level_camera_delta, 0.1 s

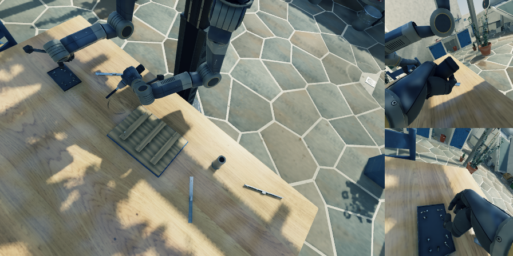R -509 850 701, -21 98 -4, -20 -1 98, 2, tips 17 34 106, 18 59 108, 6 43 74, -10 40 66, -22 39 60. L -156 838 666, -8 85 51, 63 44 -64, 0, tips 36 -63 103, 20 -36 71, 5 -34 71, -9 -29 67, -21 -28 65. Base. Camera 907, 15 89 42, 99 -17 0

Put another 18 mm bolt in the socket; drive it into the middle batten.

R500500500500500500499t500500500i500500500m500500500r500500500l500500500 L501504502498501500500t499497499i502492484m499492486r498488489l499488480 B500500500
